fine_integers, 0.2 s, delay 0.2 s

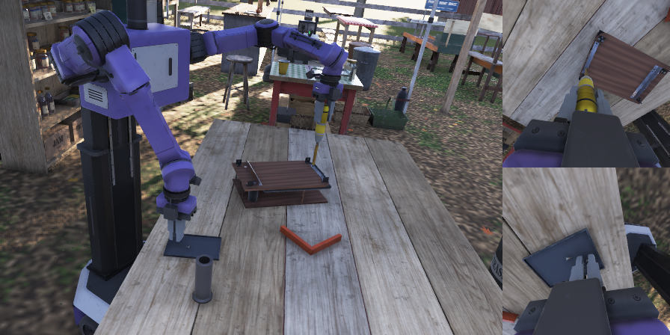R 438 -239 34, 0 1 -100, -96 -29 0, 9. L 579 350 269, 1 -1 -100, -48 -88 0, 34. Base. Camera 1014 -883 685, -44 78 -45, 84 53 10
43813,-23950,3433,-25204,18613,85,922,57885,34967,26881,30376,-7820,223,3364,0,0,0

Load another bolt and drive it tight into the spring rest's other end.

43863,-23930,3102,-25257,18656,13,961,57879,34986,26780,30357,-7821,204,40,-1,-3,2
